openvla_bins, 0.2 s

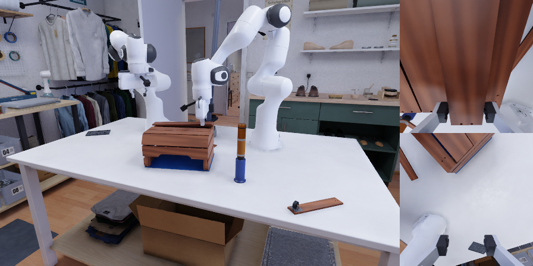R -313 -199 1238, 1 96 29, -78 19 -60, 50. L 18 -57 1139, 6 95 30, 17 -30 94, 49. Camera 468, -1 -96 -29

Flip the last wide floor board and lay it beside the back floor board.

128 128 128 128 128 128 158 128 131 128 128 128 128 125
